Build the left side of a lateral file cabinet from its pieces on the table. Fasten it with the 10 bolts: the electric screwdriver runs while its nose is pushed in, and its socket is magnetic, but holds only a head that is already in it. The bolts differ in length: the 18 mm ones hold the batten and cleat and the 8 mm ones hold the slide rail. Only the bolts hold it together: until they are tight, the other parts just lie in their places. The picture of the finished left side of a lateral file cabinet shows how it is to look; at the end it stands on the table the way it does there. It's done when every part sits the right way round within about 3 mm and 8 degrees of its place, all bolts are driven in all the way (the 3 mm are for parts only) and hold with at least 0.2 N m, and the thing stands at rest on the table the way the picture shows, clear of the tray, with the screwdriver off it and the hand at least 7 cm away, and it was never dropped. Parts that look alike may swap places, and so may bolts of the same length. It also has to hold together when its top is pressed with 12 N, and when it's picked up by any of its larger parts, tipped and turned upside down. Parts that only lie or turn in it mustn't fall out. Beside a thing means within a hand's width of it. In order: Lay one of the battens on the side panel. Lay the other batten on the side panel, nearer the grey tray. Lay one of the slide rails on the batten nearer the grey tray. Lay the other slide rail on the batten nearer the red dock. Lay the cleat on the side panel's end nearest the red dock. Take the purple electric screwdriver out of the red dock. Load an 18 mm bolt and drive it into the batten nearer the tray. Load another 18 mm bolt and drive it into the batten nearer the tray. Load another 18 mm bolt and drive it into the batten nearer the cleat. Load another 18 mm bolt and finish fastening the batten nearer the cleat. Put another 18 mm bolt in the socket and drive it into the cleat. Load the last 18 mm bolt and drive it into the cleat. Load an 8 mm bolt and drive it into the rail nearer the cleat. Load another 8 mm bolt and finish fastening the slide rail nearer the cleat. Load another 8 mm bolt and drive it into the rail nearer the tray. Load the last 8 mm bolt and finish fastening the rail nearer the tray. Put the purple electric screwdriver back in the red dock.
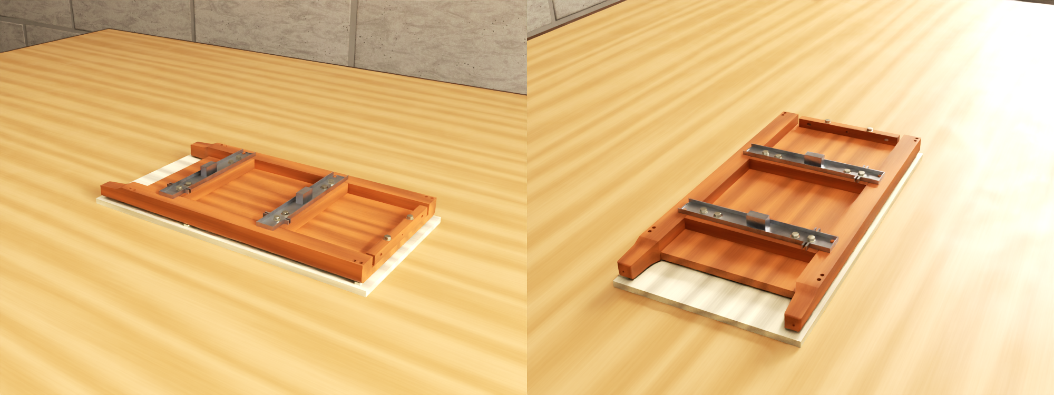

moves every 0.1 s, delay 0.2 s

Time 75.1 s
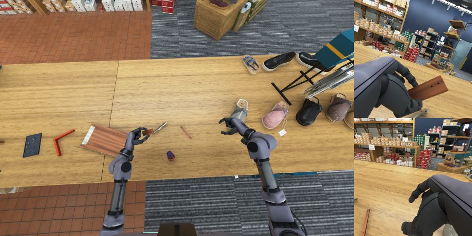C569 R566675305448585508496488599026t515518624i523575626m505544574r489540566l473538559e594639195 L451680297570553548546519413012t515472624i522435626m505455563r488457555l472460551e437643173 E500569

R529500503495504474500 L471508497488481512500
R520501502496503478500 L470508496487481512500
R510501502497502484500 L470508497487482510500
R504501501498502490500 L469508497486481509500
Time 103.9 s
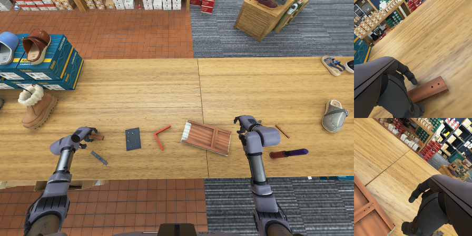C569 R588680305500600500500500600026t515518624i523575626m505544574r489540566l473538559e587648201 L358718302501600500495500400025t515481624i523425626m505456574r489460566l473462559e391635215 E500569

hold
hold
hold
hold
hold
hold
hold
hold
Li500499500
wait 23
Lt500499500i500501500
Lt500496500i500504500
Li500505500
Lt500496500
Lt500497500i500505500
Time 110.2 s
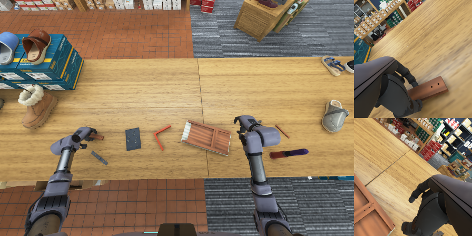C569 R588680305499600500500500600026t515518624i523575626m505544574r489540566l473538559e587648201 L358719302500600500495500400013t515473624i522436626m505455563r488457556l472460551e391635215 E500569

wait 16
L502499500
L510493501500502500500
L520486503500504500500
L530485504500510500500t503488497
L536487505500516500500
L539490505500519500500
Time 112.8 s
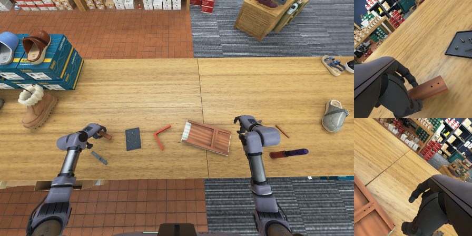C569 R588680305500600500500500600026t515518624i523575626m505544574r489540566l473538559e587648201 L378711304499600500467500406013t515473624i522436626m505455563r488457556l472460551e393637209 E500569

L540495508500519499500
L542495507499519500500
L542495506499519500500
L541496506500519499500
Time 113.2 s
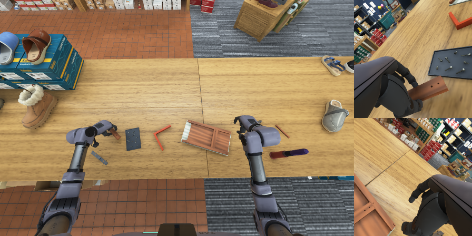C569 R588680305500600500500500600026t515518624i523575626m505544574r489540566l473538559e587648201 L396709307500600500441500419013t515473624i522436626m505455563r488457556l472460551e399640213 E500569

L542496507500519499500
L543496507500519500500
L543497506499519500500
L543497505499519500500
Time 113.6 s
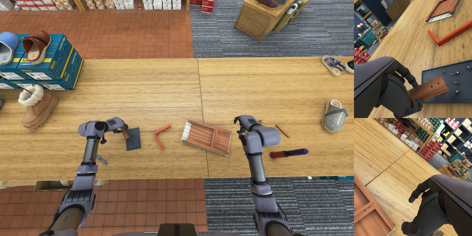C569 R588680305500600500500500600026t515518624i523575626m505544574r489540566l473538559e586648201 L414707310500600500420500439013t515473624i522436626m505455563r488457556l472460551e410645220 E500569

L542497506500519500500
L541498506500519500500
L541499505499519500500
L541500505499519500500
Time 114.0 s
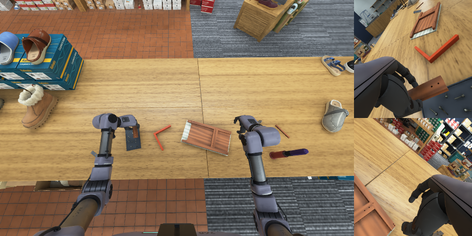C569 R588680305500600500500500600026t515518624i523575626m505544574r489540566l473538559e586648201 L433705312499600500406499465013t515473624i522436626m505455562r488457556l472460551e424648228 E500569

L540500505500519500500
L538500504500518500500t502488497
L534501504499516500500
L527501504499511500500
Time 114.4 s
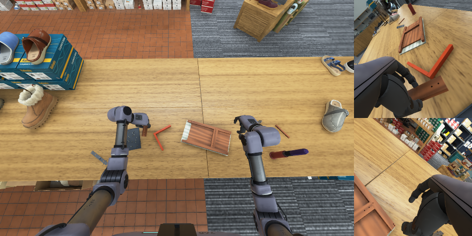C569 R588680305500600500500500600026t515518624i523575626m505544574r489540566l473538559e586648201 L450705314499600500400499493013t515473624i522436626m505455563r488457556l472460551e438647238 E500569

L519501503500505500500
L509501501
L503501500
hold
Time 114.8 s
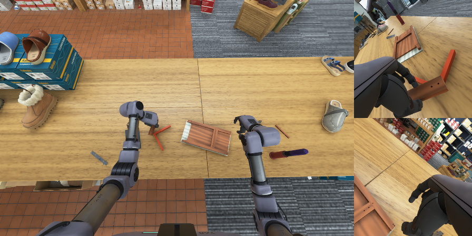C569 R588680305500600500500500600026t515518624i523575626m505544574r489540566l473538559e586648201 L463706316499600500401499510013t515473624i522436626m505455562r488457556l472460551e448645244 E500569

hold
hold
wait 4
B499495500
B498486500
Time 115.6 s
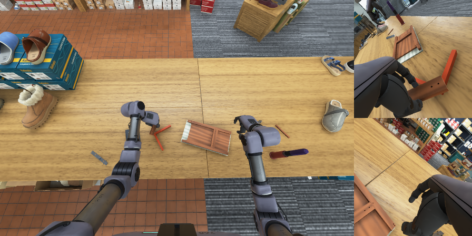C569 R588680305499600500500500600026t515518624i523575626m505544574r489540566l473538559e587648201 L463706316499600500400500510013t515473624i522436626m505455562r488457556l472460551e449645244 E500569

B497474501
B495463501
B494454501
B493446501
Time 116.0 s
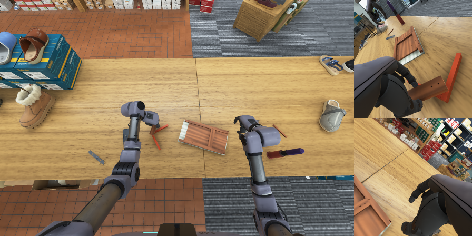C569 R584680303499600500499500600026t515518624i523575626m505544574r489540566l473538559e581649200 L459706313499600500400499509013t515473624i522436626m505455562r488457556l472460551e443645242 E500569

B492440501
B491436502
B491435502
B491436502
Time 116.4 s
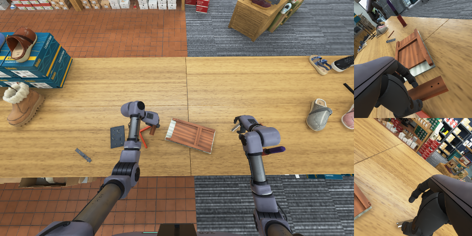C569 R590678307500600500499500600026t515518624i523575626m505544574r489540566l473538559e586647204 L465704316500600500400500509013t515473624i522436626m505455562r488457556l472460551e448643245 E500569

B491439501
B492445501
L499500500 B494452501
B495460501
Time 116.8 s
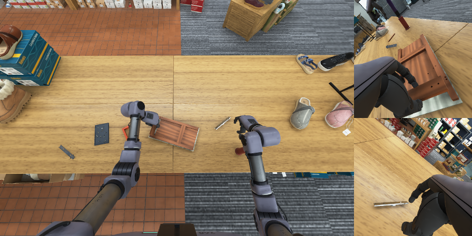C569 R589680306500600500499500600026t515518624i523575626m505544574r489540566l473538559e584649202 L464707315500600500400500509013t515473624i522436626m505455562r488457556l472460551e446645244 E500569

B496470501
B497481501
hold
hold
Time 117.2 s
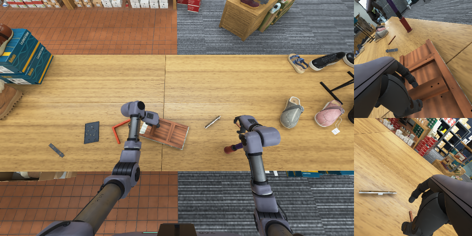C569 R588678305500600500499500600026t515518624i523575626m505544574r489540566l473538559e586647202 L464705315500600500400500509013t515473624i522436626m505455562r488457556l472460551e448643244 E500569

hold
hold
hold
hold
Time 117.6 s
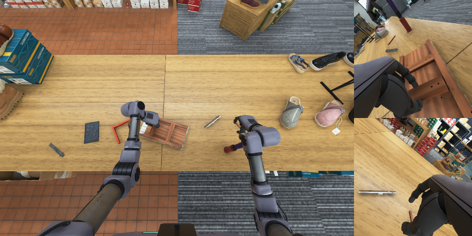C569 R587678306499600500499500600026t515518624i523575626m505544574r489540566l473538559e586647202 L462705316499600500400499509013t515473624i522436626m505455562r488457556l472460551e448643244 E500569

hold
hold
Lt501488497
hold
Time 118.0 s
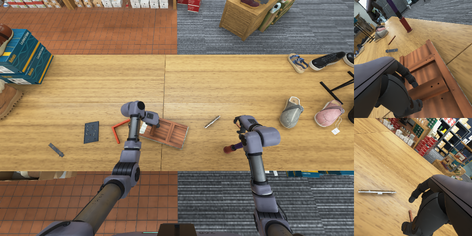C569 R587678306499600500499500600026t515518624i523575626m505544574r489540566l473538559e586647202 L462705316499600500400499509013t515473624i522436626m505455562r488457556l472460551e448643244 E500569

Lt502488497
hold
hold
hold
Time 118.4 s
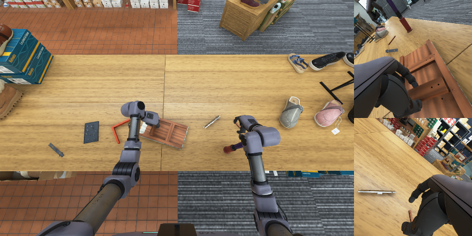C569 R587678306499600500499500600026t515518624i523575626m505544574r489540566l473538559e586647202 L462705316499600500400500509013t514473624i522436626m505455562r488457556l472460551e448643244 E500569

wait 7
Lt503488497
hold
hold
hold
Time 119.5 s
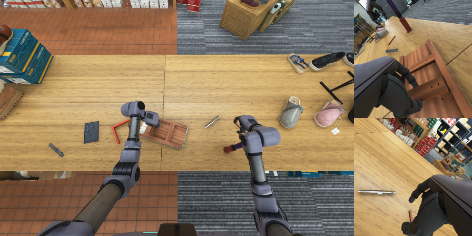C569 R587678306499600500499500600026t515518624i523575626m505544574r489540566l473538559e586647202 L462705316499600500400500509013t515473624i522436626m505455562r488457556l472460551e448643244 E500569

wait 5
Li499512497
hold
hold
hold
hold
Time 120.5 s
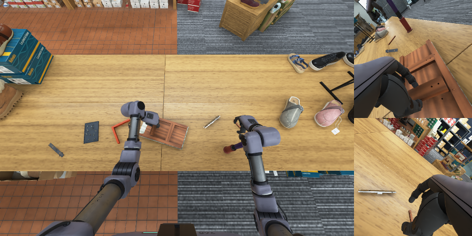C569 R587678306499600500499500600026t515518624i523575626m505544574r489540566l473538559e586647202 L462705316499600500400500509013t515473624i522435626m505455562r488457556l472460551e448643244 E500569

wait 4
L499501500501500499500
L497503500501500498500
L496504500501500498500
L496503500502500498500
L497504500502499498500
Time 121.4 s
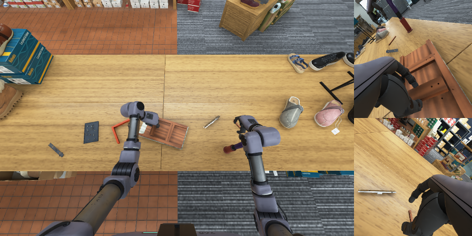C569 R587678305499600500499500600026t515518624i523575626m505544574r489540566l473538559e586647202 L462705316501600501400501509013t515473624i522435626m505455562r488457556l472460551e447643244 E500569

L496504500502499498500
L496504500502500498500
L496504501501500498500
L498505500
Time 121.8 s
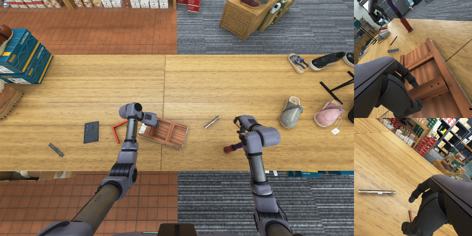C569 R587678305499600500499500600026t515518624i523575626m505544574r489540566l473538559e586647202 L460707316504600503400504509013t515473624i522435626m505455562r488457556l472460551e445644243 E500569

L500505500501500499500
L501506500
L500505500
L500502500
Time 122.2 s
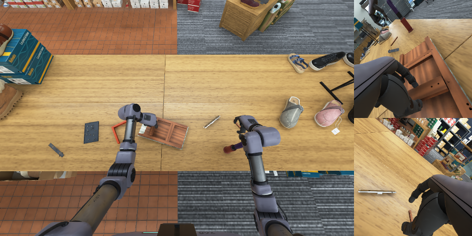C569 R587678306500600500499500600026t515518624i523575626m505544574r489540566l473538559e586647202 L459709316506600505401506509013t515473624i522435626m505455562r488457556l472460551e443644243 E500569

L499501499
L499501498
hold
L499501498499500500500
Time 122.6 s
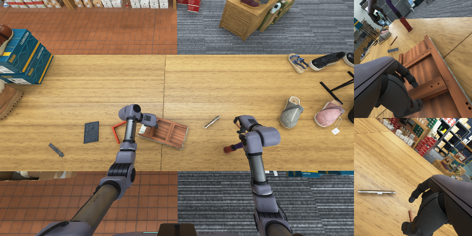C569 R587678306500600500499500600026t515518624i523575626m505544574r489540566l473538559e586647202 L459710316506600505401506509013t515473624i522435626m505455562r488457556l472460551e443644243 E500569

L499501499498500501500
L500501499498500501500i499513496
L500502499497500501500
L499502500496500501500
